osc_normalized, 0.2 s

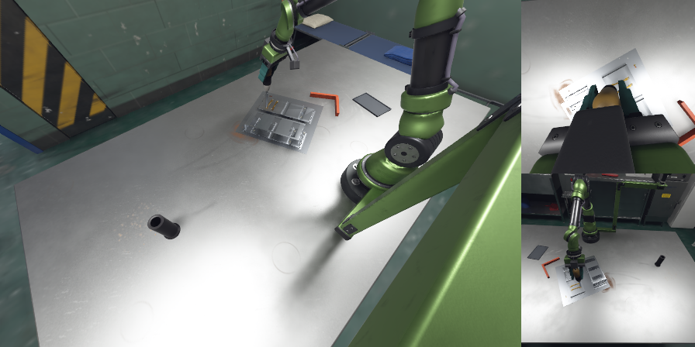R 525 -10 160, 40 3 -91, 12 -99 2, 37. Camera 31 455 531, 39 -35 -85, -66 -75 0

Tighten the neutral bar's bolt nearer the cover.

[0.000, 0.000, 0.000, 0.000, 0.000, 0.000, 0.42]
